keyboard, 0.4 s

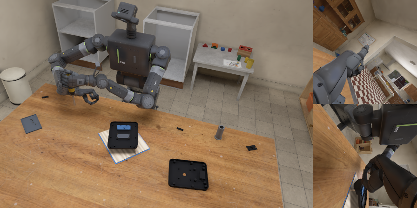R -319 1013 1174, 63 69 -36, 65 -23 72, 0, tips 18 40 106, 19 52 108, 7 45 63, -10 43 56, -22 42 51. L -464 720 1064, -93 -10 36, 34 19 92, 0, tips 66 -95 80, 21 -37 70, 5 -33 67, -11 -36 71, -29 -44 73. Base. Camera 1126, 5 65 76, 100 -7 0

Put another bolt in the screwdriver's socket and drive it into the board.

R> a26 r16 s48 k20 q2 l12 L> a14 f4 w2
